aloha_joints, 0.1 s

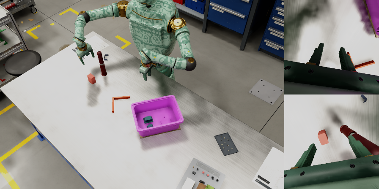R joints 97 47 -84 89 135 -121 9, 524 -279 197, -12 1 -99, -96 25 12, 84. L joints 79 46 -68 120 127 -130 27, 428 190 172, 0 0 -100, 100 0 0, 41. Torso joints 278. Base. Camera 1486 947 1521, -51 -39 -76, -56 83 -6
[1.372, 0.796, -1.180, 2.098, 2.220, -2.263, 0.479, 0.37, 1.696, 0.827, -1.472, 1.558, 2.357, -2.119, 0.151, 0.77, 0.278, 0.000, 0.000, 0.000]

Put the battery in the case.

[1.372, 0.797, -1.180, 2.098, 2.220, -2.262, 0.478, 0.37, 1.724, 0.753, -1.538, 1.436, 2.349, -2.063, 0.408, 0.77, 0.278, 0.000, 0.000, 0.000]
